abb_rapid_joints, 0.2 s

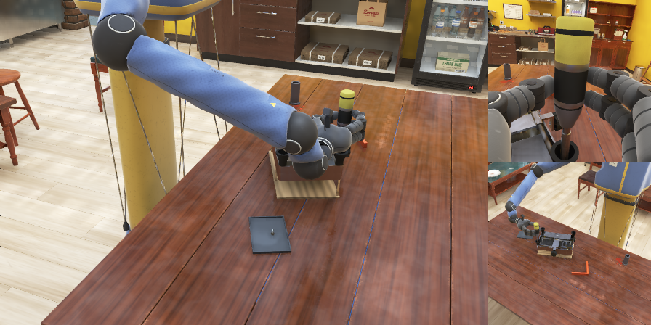R joints 33 58 -51 72 -52 69 106, 724 -385 253, 11 99 3, 99 -11 1, 31, tips 0 -27 177, 15 27 178, -15 26 178. Torso joints 907. Base. Camera 874 -1565 757, -30 82 -48, 94 35 1
MoveAbsJ [32.8,57.6,-50.6,71.7,-51.6,68.9,105.6], vmax, fine, tool0;
g_MoveTo 30.7;
Set_thumb [0.0,-26.7,176.7];
Set_index [15.2,26.7,177.6];
Set_middle [-15.2,26.3,177.8];
Set_torso [906.8];
Set_base [0.0,0.0,0.0];

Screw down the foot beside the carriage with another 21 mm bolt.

MoveAbsJ [32.9,57.6,-50.8,71.7,-51.7,68.9,105.6], vmax, fine, tool0;
g_MoveTo 15.8;
Set_thumb [0.0,-18.2,174.2];
Set_index [15.2,19.7,175.6];
Set_middle [-15.2,19.3,175.8];
